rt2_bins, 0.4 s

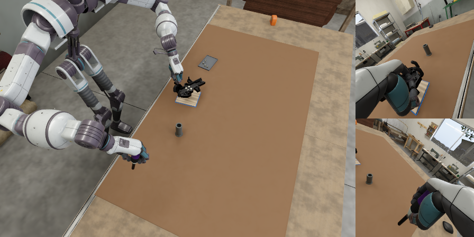R 719 -559 1093, 1 0 -100, 91 42 1, 25, tips 22 37 152, 33 82 154, 9 83 153. L 593 125 869, 3 -8 -100, -83 55 -7, 0, tips 25 -47 133, 27 -70 135, 9 -56 78. Base. Camera 1092 -922 2033, -25 54 -80, 91 42 0

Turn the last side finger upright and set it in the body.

0 128 128 128 128 128 128 234 128 128 128 128 128 128 128 128 128 132 130 128 127 129 84 255 128 128 128 128 128 128 128 128 128 128 128 128
